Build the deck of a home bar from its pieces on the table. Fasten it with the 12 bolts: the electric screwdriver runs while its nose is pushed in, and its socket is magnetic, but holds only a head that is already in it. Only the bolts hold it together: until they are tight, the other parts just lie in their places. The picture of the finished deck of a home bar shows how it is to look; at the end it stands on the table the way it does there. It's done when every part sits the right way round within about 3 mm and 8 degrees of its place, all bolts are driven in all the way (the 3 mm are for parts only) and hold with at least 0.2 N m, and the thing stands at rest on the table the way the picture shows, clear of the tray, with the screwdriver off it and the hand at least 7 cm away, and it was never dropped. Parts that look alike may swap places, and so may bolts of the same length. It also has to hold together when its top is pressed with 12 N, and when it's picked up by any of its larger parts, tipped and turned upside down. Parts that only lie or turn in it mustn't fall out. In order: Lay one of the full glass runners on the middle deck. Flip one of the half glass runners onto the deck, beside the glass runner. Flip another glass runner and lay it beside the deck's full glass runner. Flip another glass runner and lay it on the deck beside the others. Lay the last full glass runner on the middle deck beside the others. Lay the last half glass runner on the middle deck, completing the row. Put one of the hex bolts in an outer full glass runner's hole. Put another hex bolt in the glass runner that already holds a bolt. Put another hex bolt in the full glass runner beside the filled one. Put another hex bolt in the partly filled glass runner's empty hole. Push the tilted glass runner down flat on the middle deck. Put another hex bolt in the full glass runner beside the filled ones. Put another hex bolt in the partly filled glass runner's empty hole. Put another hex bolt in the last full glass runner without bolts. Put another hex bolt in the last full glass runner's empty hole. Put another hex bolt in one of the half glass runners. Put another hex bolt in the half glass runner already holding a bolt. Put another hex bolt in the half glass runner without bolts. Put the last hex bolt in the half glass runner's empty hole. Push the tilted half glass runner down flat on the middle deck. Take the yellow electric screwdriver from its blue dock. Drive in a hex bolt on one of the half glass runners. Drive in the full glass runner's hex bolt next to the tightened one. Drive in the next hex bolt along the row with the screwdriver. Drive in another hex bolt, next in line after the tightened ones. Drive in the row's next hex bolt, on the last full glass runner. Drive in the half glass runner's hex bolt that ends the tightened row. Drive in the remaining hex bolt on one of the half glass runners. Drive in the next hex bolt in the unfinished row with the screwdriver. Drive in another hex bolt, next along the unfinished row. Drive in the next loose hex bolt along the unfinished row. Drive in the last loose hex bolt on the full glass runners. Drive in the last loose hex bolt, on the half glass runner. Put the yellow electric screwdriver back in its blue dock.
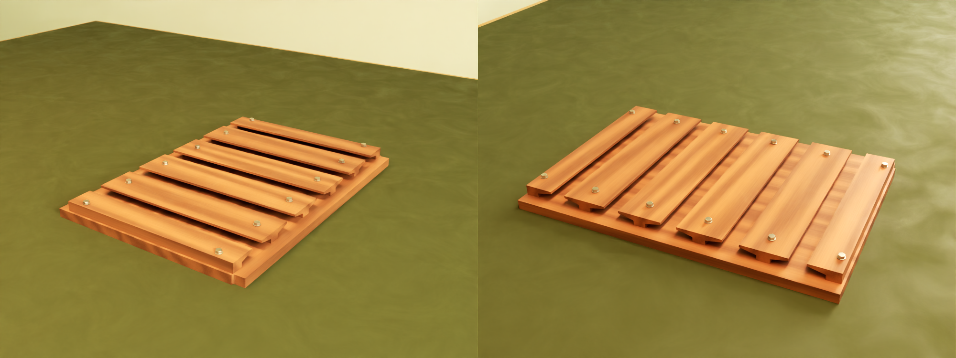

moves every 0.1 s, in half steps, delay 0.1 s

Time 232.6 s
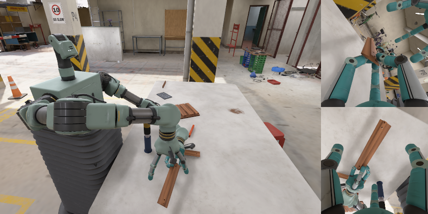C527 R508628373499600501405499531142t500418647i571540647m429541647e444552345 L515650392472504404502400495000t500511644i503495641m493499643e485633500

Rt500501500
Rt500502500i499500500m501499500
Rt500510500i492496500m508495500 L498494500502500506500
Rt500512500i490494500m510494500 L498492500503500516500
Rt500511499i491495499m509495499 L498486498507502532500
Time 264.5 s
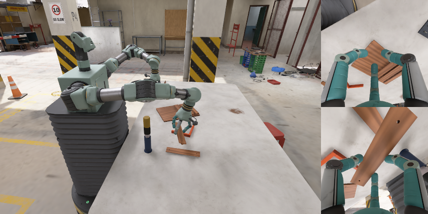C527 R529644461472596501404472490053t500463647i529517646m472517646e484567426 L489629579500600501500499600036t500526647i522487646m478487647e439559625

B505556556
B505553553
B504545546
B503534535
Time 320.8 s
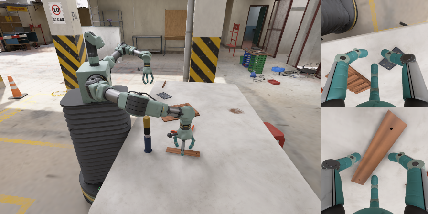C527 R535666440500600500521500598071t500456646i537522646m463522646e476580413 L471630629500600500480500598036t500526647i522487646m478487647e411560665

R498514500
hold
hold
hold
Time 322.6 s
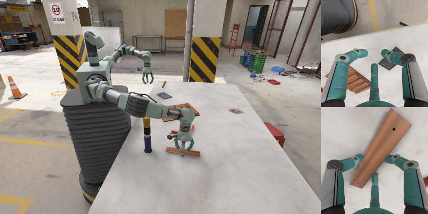C527 R535669440500600500521500598053t500464647i529518647m472518647e476581413 L471630629500600500480500598036t500526647i522487646m478487647e411560665

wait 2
Rm502493498
Ri498494499
R496496500
R496492500i499493499m502494499
R496486500
R498474500
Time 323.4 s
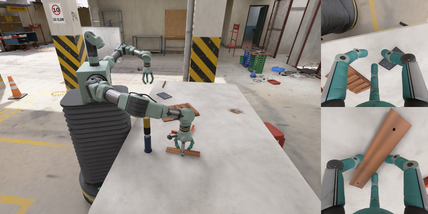C527 R535669440500600500521500598053t500464647i529518647m471518646e476581413 L471630629500600500480500598036t500526647i522487646m478487647e411560665

R500458500i498494499
R500442500
R500428498
R500422498
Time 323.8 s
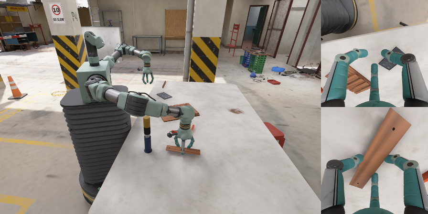C527 R535664440500600500521500598053t500463647i529517647m472518646e475579412 L471630629500600500480500598036t500526647i522487646m478487647e411560665

R498424498
R498434500
R496448500
R498466502
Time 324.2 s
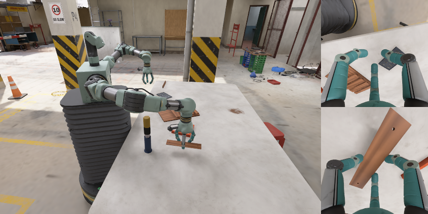C527 R535653440500600500521500598053t500463647i529517647m472518646e473574411 L471630629500600500480500598036t500526647i522487646m478487647e411560665

R498480500
hold
R498494500
hold
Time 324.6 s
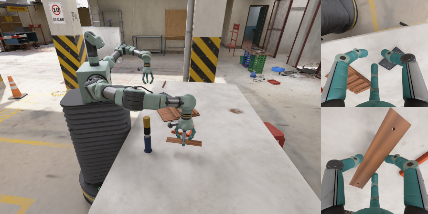C527 R535649440500600500521500598053t500463647i529517647m472518646e473572411 L471630629500600500480500598036t500526647i522487646m478487647e411560665

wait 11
R498498502
R496496506500498500500
R496496512500494500500
R493496520500490500500
R491496526498486500500
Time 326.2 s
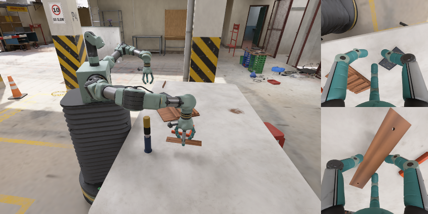C527 R535649440500600500521500598053t500463647i529517647m472518646e473572411 L471630629500600500480500598036t500526647i522487646m478487647e411560665

R489496534498482500500
R488498542500478500500
R488500552500474500500e517490521
R488500560500468500500
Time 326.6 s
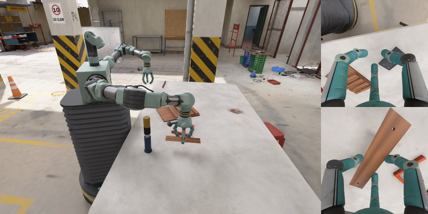C527 R534649446500600499511501599053t500463647i529517647m472518646e474571413 L471630629500600500480500598036t500526647i522487646m478487647e411560665

R485498569500464500500i495496498m505496498
R483498577500460500500
R481498583500456500500
R481498587500452500500m502495499
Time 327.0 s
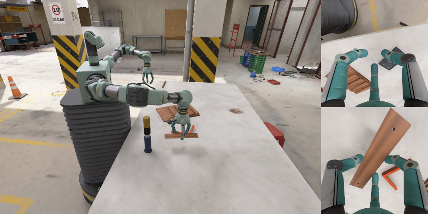C527 R532650454500600499495501600051t500464647i527518646m474518646e477570416 L471630629500600500480500598036t500526647i522487646m478487647e411560665

R479500589500450500500i499495499
R479500591502450500500m501495500
R478500593502448500500
R478500595502448500500
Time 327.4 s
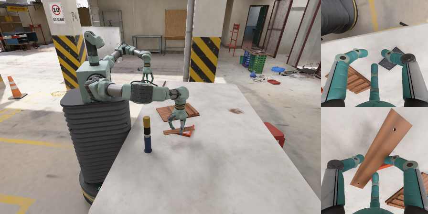C527 R529650468500600499470501595049t500465647i526517645m474517645e481569421 L471630629500600500480500598036t500526647i522487646m478487647e411560665

R478500595500448500500
R480500595500450500500
R480500593500450500500
R480498593500450500500e533492569
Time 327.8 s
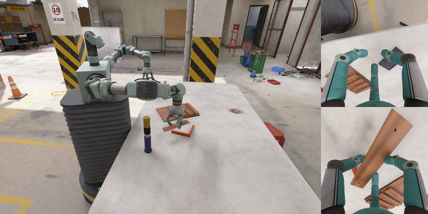C527 R527650482500600499445501584048t500465647i526517645m474517646e486568429 L471630629500600500480500598036t500526647i522487646m478487647e411560665

R480500593500448500500m501495499
R480500593500448500500
R478500593502448500500
R478500593502450500500i500495500
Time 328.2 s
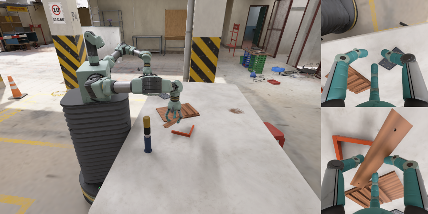C527 R524651497500600499425501566048t500465647i526517645m474516646e491567440 L471630630500600500480500598036t500526647i522487646m478487647e411560665

R478500593502450500500
R478502595500450500500
R478502595500448500500
R478500595500448500500
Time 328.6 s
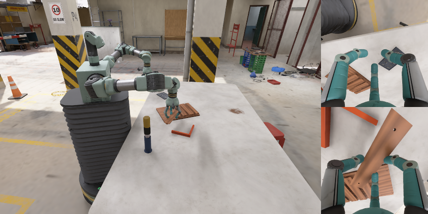C527 R521651511500600500410500544048t500465647i527516646m474516646e495567451 L471630630500600500480500598036t500526647i522487646m478487647e411560665

R478500595500448500500
R480500593500450500500m500496499
R480502593502450500500
R483504591502452498500
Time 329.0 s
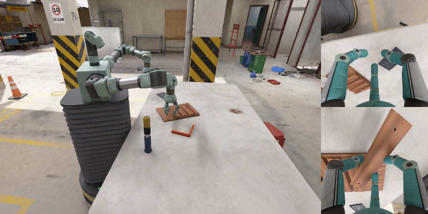C527 R519652526500600499402500518048t500465647i527516646m474516646e497567464 L471630630500600500480500598036t500526647i522487646m478487647e411560665

R481508585502454498500
R481514577500458498500
R483516567500462500500
R484516559500466500500m500495500
